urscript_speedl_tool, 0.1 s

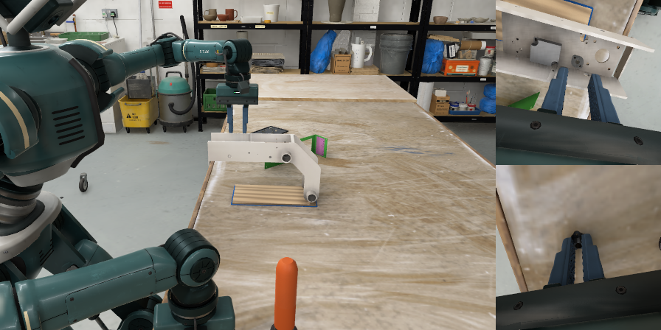R -75 538 464, 0 100 0, 99 0 17, 11. L -27 360 1113, 0 100 0, -100 0 2, 26. Base. Camera 560, 0 39 92, 100 0 0

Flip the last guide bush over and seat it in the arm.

speedl(in_tool([0.019, 0.002, -0.083, -0.02, 0.18, -0.01]), a=5) # right
rq_move(255) # right
speedl(in_tool([0.067, 0.004, -0.047, -0.01, 0.40, -0.60]), a=5) # left
rq_move(184) # left
set_base([0.000, 0.000, 0.00])
